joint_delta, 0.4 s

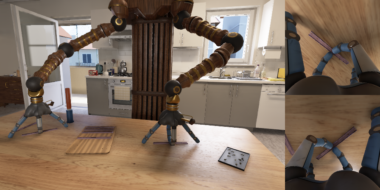R joints 66 63 -112 71 69 -62 -30, 635 -530 3, 0 0 -100, 70 71 0, 6, tips 0 -12 163, 137 0 165, 0 13 163, -137 0 165. L joints 46 67 -124 92 61 -60 -104, 589 218 4, 0 0 -100, 97 24 0, 6, tips 0 13 163, 139 0 164, 0 -13 163, -137 0 165. Torso joints 491. Base. Camera 1362 241 408, -96 -21 -20, -22 98 1

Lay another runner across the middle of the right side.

R504505503511501493503494t500502498i496500503m500497499r505500503 L505509505517507490505494t500498498i500500499m500504497r504500503 B500500500
